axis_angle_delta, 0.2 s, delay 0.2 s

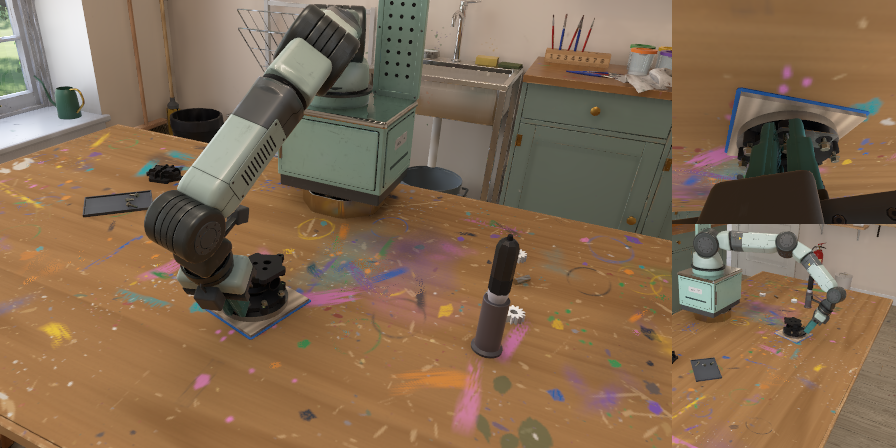R 512 48 41, -48 -6 -87, 22 -97 -5, 11. Camera 1057 463 545, -80 -37 -47, -43 90 3

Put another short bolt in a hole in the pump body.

position: 0.0 0.0 0.0; gripper: 2.6
